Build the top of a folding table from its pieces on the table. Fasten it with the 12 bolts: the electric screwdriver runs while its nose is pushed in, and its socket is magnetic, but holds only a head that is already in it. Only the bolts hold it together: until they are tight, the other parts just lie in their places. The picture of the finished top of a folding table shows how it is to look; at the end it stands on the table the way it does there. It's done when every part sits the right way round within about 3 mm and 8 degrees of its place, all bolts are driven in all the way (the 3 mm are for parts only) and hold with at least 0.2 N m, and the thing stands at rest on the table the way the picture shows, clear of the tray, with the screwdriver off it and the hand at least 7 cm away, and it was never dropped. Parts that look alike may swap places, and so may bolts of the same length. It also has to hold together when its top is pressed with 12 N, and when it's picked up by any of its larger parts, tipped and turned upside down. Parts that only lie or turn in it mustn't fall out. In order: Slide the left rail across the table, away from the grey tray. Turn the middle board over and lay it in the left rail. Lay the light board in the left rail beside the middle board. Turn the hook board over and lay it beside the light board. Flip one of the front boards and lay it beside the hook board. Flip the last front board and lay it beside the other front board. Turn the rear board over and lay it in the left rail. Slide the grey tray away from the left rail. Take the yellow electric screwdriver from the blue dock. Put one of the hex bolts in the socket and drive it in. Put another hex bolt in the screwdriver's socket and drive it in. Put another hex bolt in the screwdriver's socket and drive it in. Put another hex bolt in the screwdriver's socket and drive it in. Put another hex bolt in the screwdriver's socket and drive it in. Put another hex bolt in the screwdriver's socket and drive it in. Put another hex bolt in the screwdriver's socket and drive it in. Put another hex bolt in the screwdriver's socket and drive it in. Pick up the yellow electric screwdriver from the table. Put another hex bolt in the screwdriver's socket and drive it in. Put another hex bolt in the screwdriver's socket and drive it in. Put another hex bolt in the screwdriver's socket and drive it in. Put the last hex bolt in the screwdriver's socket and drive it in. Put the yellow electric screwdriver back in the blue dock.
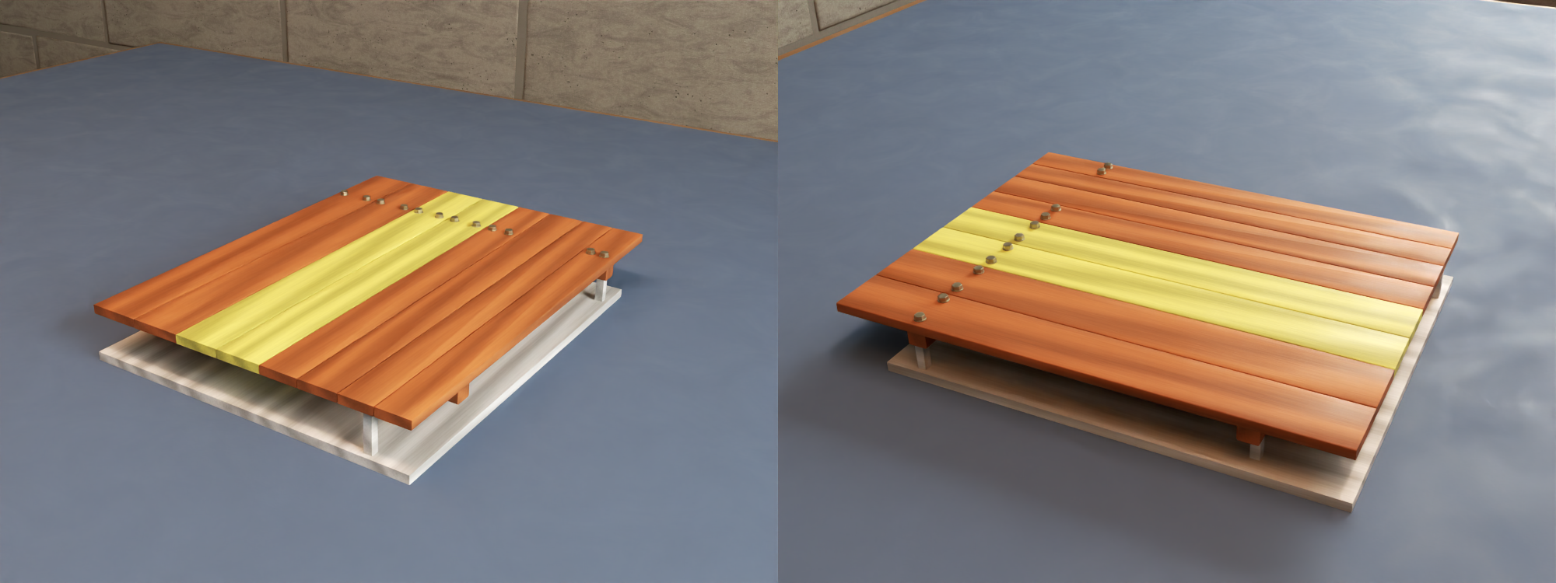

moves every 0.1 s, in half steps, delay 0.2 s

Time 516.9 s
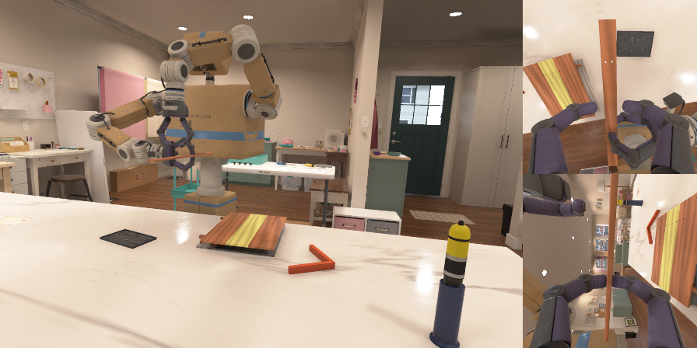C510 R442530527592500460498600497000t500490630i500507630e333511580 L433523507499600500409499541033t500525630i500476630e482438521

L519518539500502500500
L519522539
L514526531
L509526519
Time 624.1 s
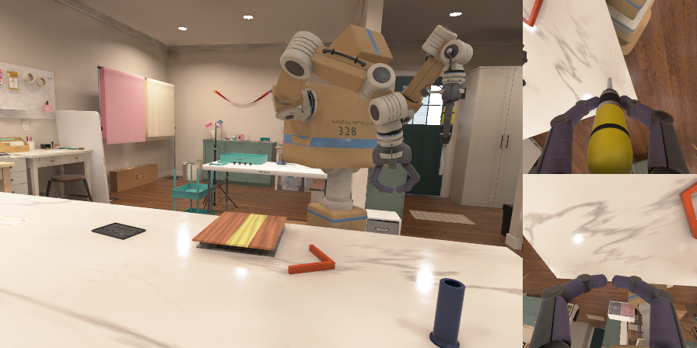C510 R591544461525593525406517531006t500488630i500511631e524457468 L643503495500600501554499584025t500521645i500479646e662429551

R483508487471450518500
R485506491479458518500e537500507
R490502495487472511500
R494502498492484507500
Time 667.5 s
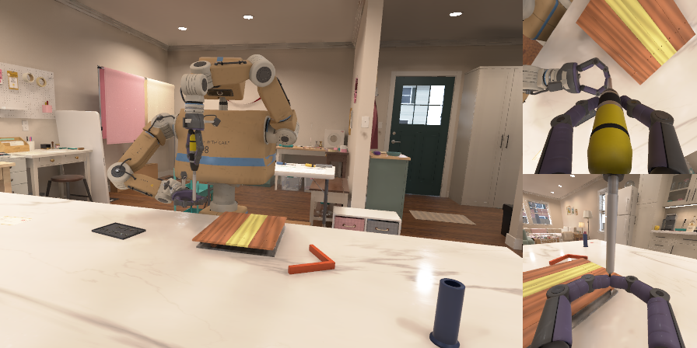C510 R447571505551503414414497449000t500493629i500506630e357560574 L442532505501600499555498416025t500521645i500480646e495456538

L502498502500488500500
L502498502500488500500
L502496502500488500500
L502496504500488500500
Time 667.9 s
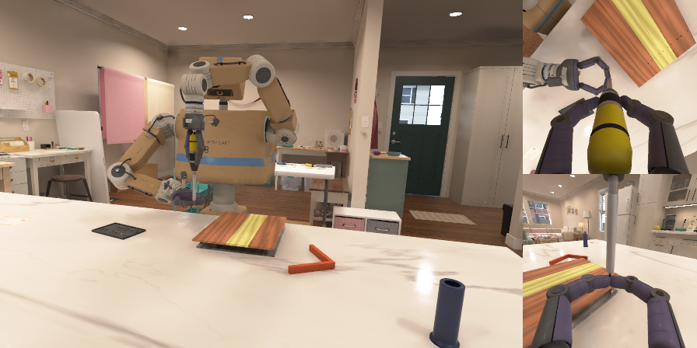C510 R447571505551503414414497449000t500493629i500506630e357560574 L442532504502600499563498422025t500521645i500480646e495456538

L502496504500488500500
L502496502500488500500
L502498502500488500500
L502498502500490500500
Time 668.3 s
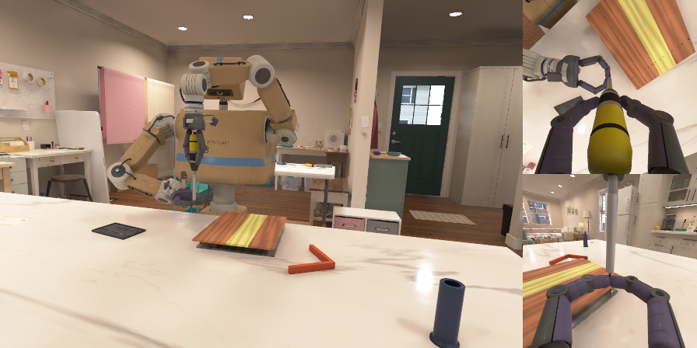C510 R447571505551503414414497449000t500493629i500506630e357560574 L442532504502600499570498429025t500521645i500480646e495457538

L502496502500490500500
L504496504500488500500
L504496504500488500500
L502498502500488500500
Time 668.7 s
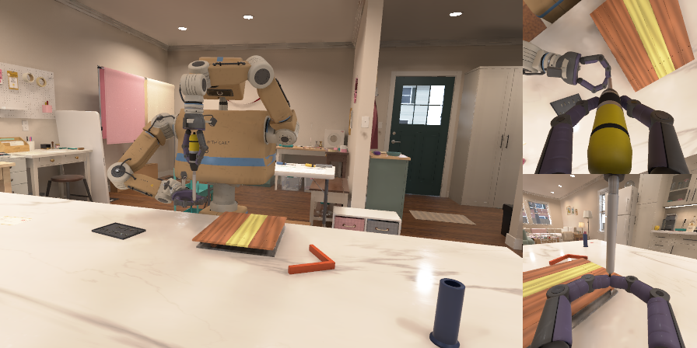C510 R447571505551503414414497449000t500493629i500506630e357560574 L442532504502600499576498435025t500521645i500480646e494457537

L502498502500488500500
L502496502500488500500
L502496502500488500500
L502496504500488500500
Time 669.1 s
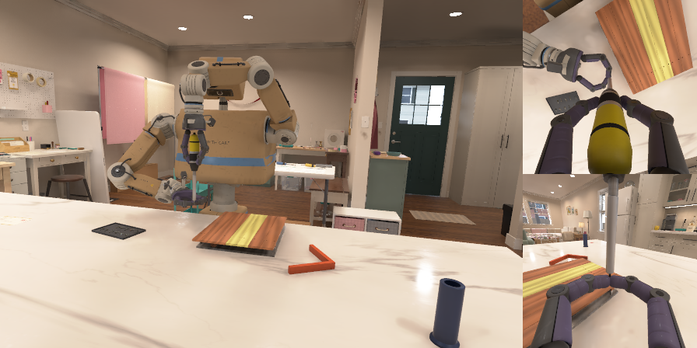C510 R447571505551503414414497449000t500493629i500506630e357560574 L442532504502600500581498441025t500521645i500480646e494458537

L502496504500488500500
L504498502500488500500
L504498502500488500500
L502496502500488500500
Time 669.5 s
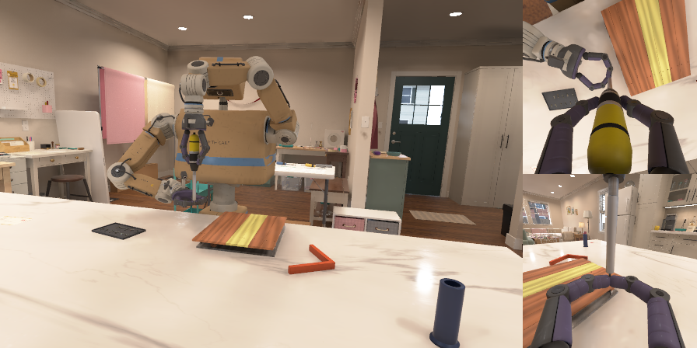C510 R447571505551503414414497449000t500493629i500506630e357560574 L442532503502600500586498448025t500521645i500480646e494458536

Rt500502499 L502496504500492500500
L502498504500500500500
L504498504500504500500
L504498502500504500500
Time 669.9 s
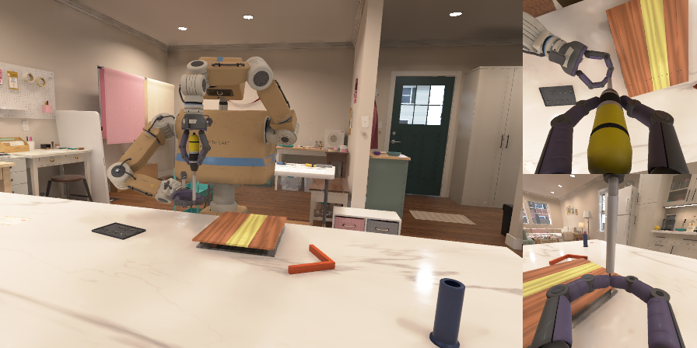C510 R447571505551503414414497449000t500493630i500506630e357560574 L442532503502600500589498455025t500521645i500480646e494459536

hold
hold
hold
Le483542467
hold
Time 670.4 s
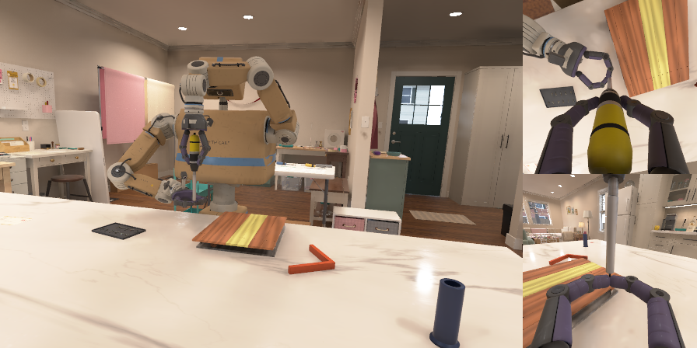C510 R447571505551503414414497449000t500493630i500506630e357560574 L442532503502600500588498453025t500521645i500480646e494459536

hold
hold
L502496506t500478491
hold
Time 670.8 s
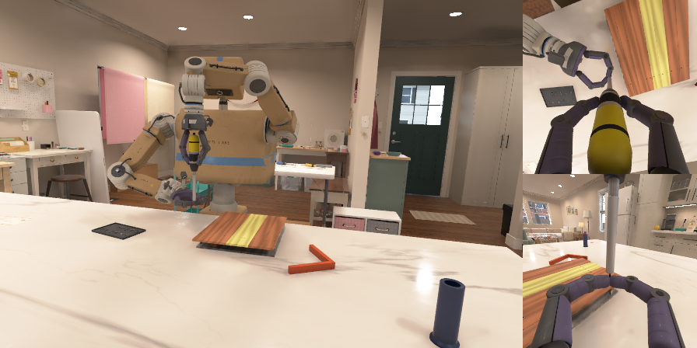C510 R447571505551503414414497449000t500493630i500506630e357560574 L442532503502600500588498453025t500521645i500480646e493464531

hold
hold
hold
L504498504502500500500
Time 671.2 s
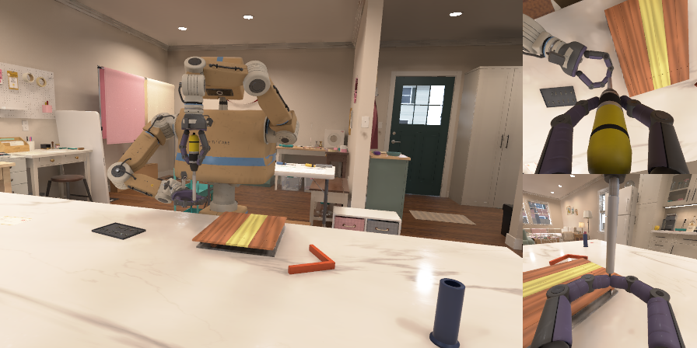C510 R447571505551503414414497449000t500493630i500506630e357560574 L442532503502600500588498453025t500521645i500480646e492464532

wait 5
L502496504
L502494504
L504494504e501494508
L504494502
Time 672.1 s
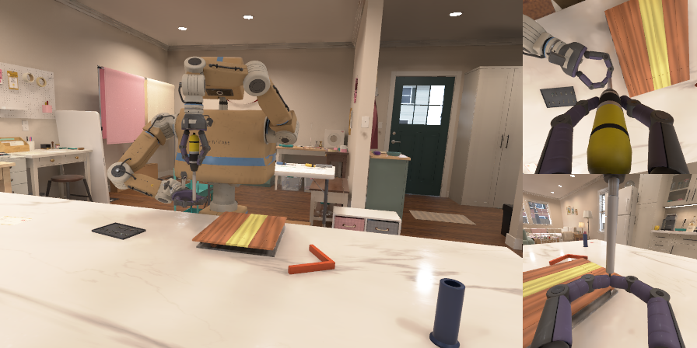C510 R447571505551503414414497449000t500493630i500506630e357560574 L442532503502600500588498453025t500521645i500480646e492464532

hold
hold
hold
hold
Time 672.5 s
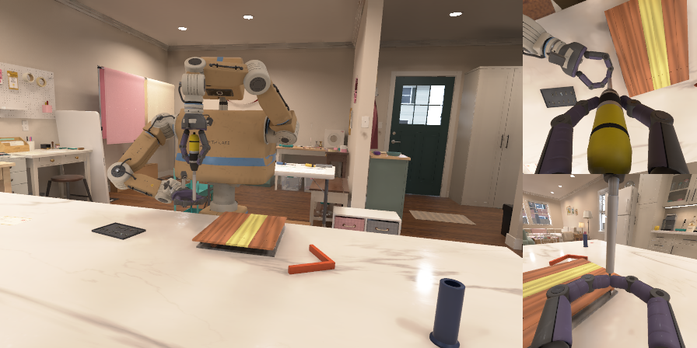C510 R447571505551503414414497449000t500493630i500506630e357560574 L442532503502600500588498453025t500521645i500480646e492463533

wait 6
Rt500501500i500498499
Rt500499500i500501500
Rt500497500i500503500
Rt500495500i500505500
Rt500492500i500509500
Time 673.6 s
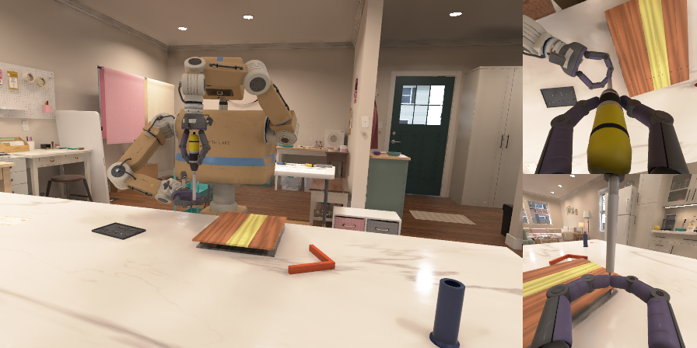C510 R447571505551503414414497449000t500493630i500506630e357560574 L442532503502600500588498453025t500521645i500480646e492463533

hold
hold
Rt500498500
hold
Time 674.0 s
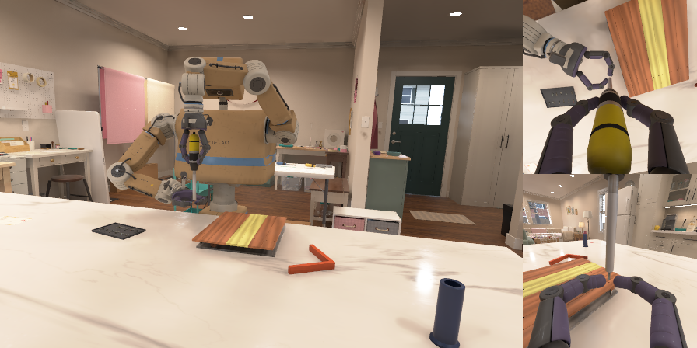C510 R447571505551503414414497449009t500486630i500512630e357560574 L442532503502600501588498453025t500521645i500480646e492463533

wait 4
R500498504
R497502508
R493506517
R490508523
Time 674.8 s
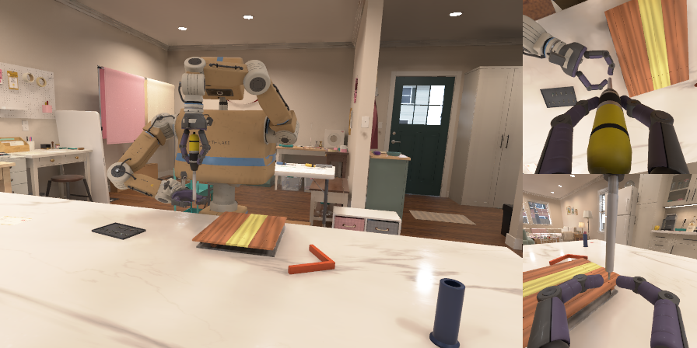C510 R447571505551503414414497449016t500484630i500516630e357560574 L442532503502600501588498453025t500521645i500480646e492463533

R488508525
R491506519
R497500510
R500498504
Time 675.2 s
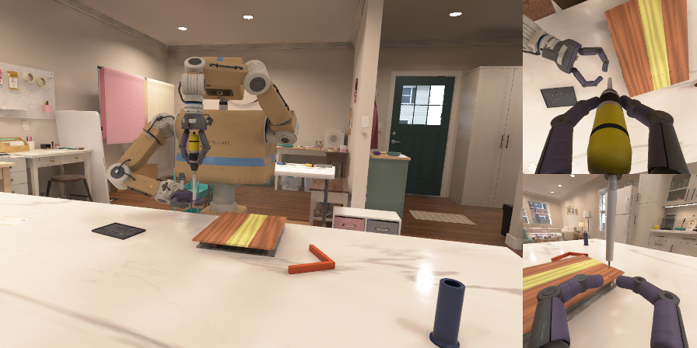C510 R444574510551503414414497449016t500484630i500516630e354561577 L442532503502600501588498453025t500521645i500480646e492463533

hold
hold
hold
hold
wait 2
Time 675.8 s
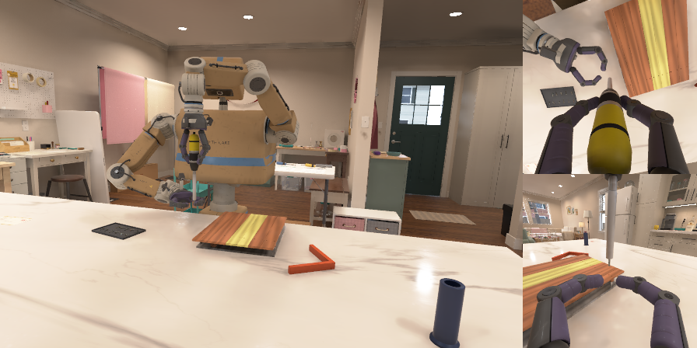C510 R444574510551503414414497449016t500484630i500516630e354561578 L442532503502600501588498453025t500521645i500480646e492463533

hold
hold
hold
hold
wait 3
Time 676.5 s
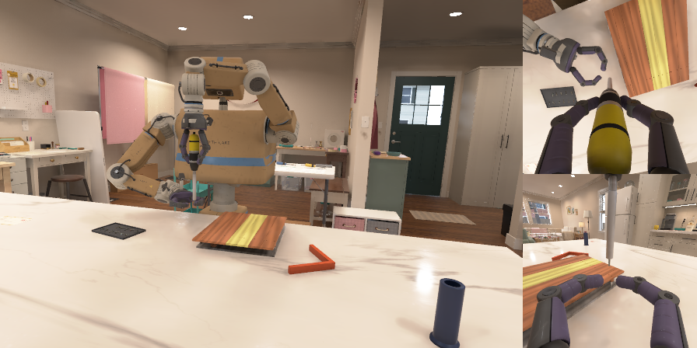C510 R444574510551503414414497449016t500484630i500516630e354561578 L442532503502600501588498453025t500521645i500480646e492463533

hold
hold
hold
hold
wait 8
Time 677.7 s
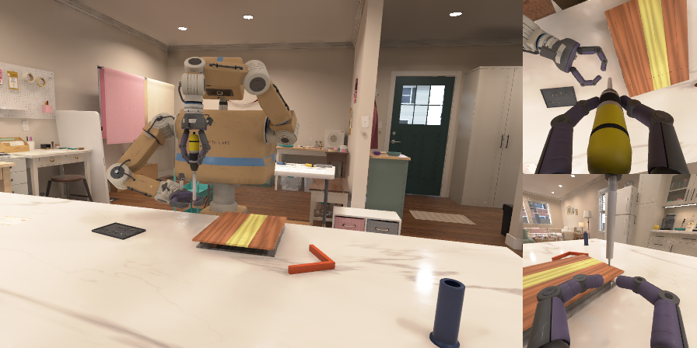C510 R444574510551503414414497449016t500484630i500516630e354561578 L442532503502600501588498453025t500521645i500480646e492463533

hold
hold
hold
hold
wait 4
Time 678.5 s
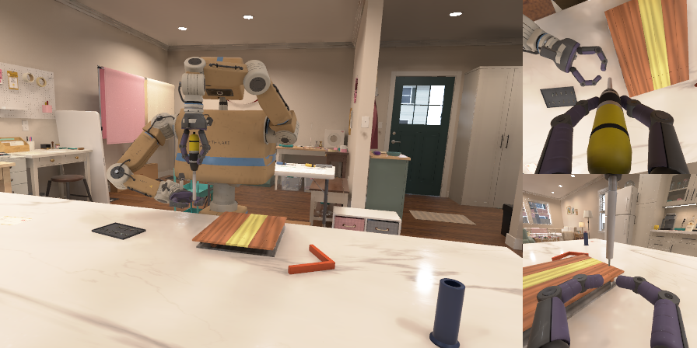C510 R444574510551503414414497449016t500484630i500516630e354561578 L442532503502600501588498453025t500521645i500480646e492463533

Rt500502500i500499500
R496498502496496504500t500505500i500496500 L506498500
R484500503493488511500 L508502493498502500500
R468500502484476523500t500501500i500499500e437440487 L513510481498506502500e508500495
R450502502477462538500t500502499i500496498 L516516469500510502500
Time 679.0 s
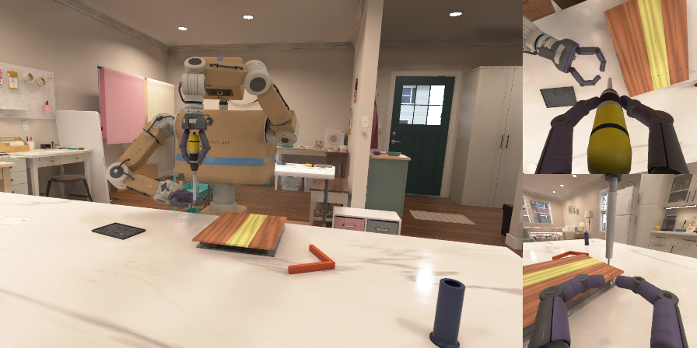C510 R443574511553503415415495447011t500487630i500514630e353561578 L443532503502600500588498453025t500521645i500480646e492463533

R432504503472450550500i500496498 L523520458500512502500
R418506506472440560500 L526524452498512502500
R410506507475436568500t500502499i500497499e434356499 L528526450498512502500
R404506505479438574500 L526524452498514502500
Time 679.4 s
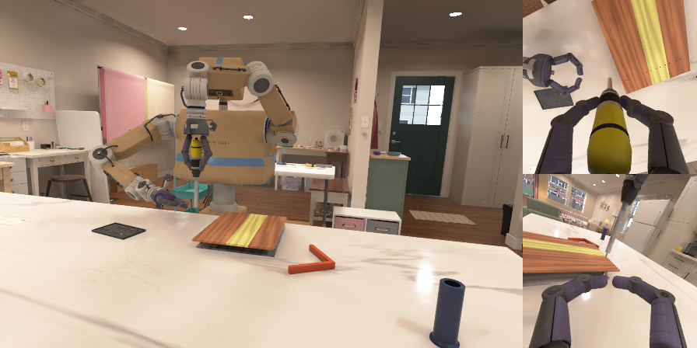C510 R430576511574508433440461430004t500489629i500510629e337544577 L446537495501600500585499447025t500521645i500480646e494464530

R402504505486440577500t500499501i500502502 L523520458498512500500
R400504505494442583500t500498502e500380480 L520516468500510500500
R400504505502452584500 L514508479
R400502505508458586500e537400455 L511504487498502502500
